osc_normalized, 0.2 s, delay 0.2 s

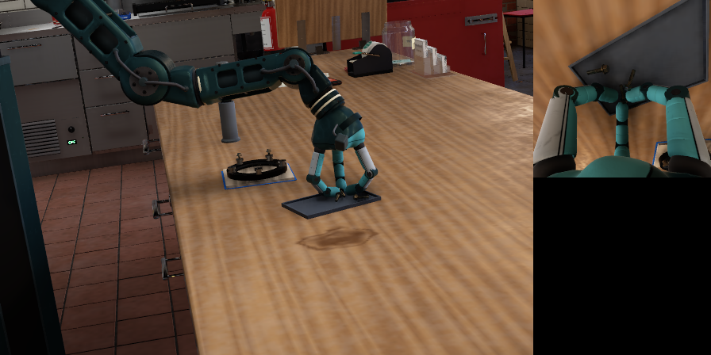R 595 123 762, 0 0 -100, -98 18 0, 13, tips 0 -15 136, 13 8 137, -12 7 136. Base. Camera 995 -1219 1194, -36 89 -27, 93 35 -11

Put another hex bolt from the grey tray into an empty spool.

[0.006, 0.006, -0.003, 0.006, 0.001, -0.038, 0.81, 0.000, 0.000, 0.000, 0.000, 0.000, 0.000, 0.000, 0.000, 0.000, 0.000, 0.000, 0.000]
